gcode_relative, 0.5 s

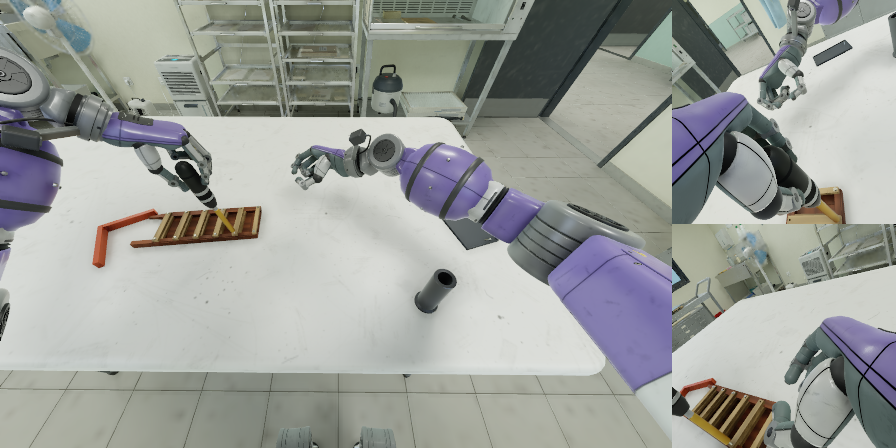R 597 99 904, -32 81 -49, 93 36 0, 11, tips 18 29 106, 17 65 108, 6 44 74, -10 40 66. L 527 274 958, 0 -16 -99, -47 87 -14, 22, tips 15 -24 125, 23 -62 125, 6 -61 125, -10 -43 56. Base. Head 0 50. Camera 183 0 1236, 64 0 -77, 0 -100 0

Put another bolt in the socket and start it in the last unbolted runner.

T1 G91 G1 X0.0 Y0.0 Z0.0 A0.0 B0.0 C0.0 S11.1
T2 G91 G1 X6.7 Y-12.9 Z-0.3 A3.9 B2.0 C0.0 S6.8
